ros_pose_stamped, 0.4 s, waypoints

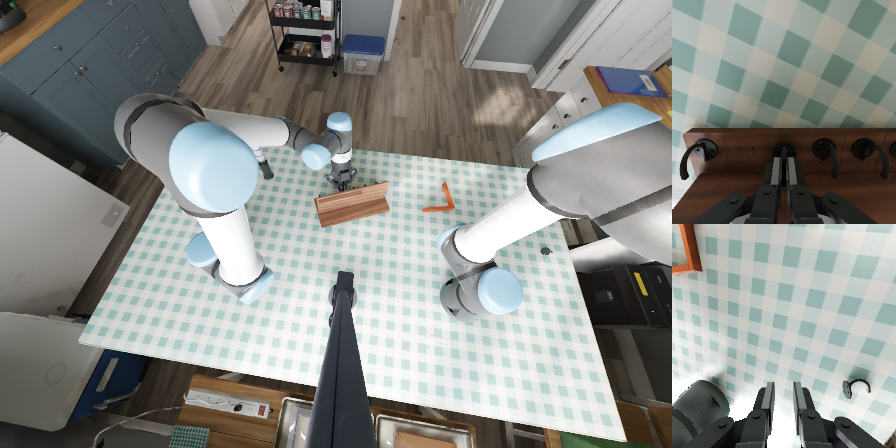R 342 -665 148, -20 28 -94, 18 -93 -32, 18. L 428 61 74, -16 -8 -98, 40 -91 1, 5. Camera -100 9 842, 42 6 -91, 15 -99 0
right_pose: {position: {x: 0.3418, y: -0.6651, z: 0.1479}, orientation: {x: -0.979, y: -0.106, z: 0.083, w: 0.154}}
right_gripper: {position: 0.0180}
left_pose: {position: {x: 0.4280, y: 0.0609, z: 0.0736}, orientation: {x: 0.975, y: 0.205, z: -0.085, w: 0.022}}
left_gripper: {position: 0.0048}

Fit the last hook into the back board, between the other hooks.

right_pose: {position: {x: 0.3051, y: -0.7661, z: 0.0757}, orientation: {x: -0.976, y: -0.131, z: 0.115, w: 0.134}}
left_pose: {position: {x: 0.4280, y: 0.0609, z: 0.0740}, orientation: {x: 0.975, y: 0.205, z: -0.085, w: 0.021}}
left_gripper: {position: 0.0000}
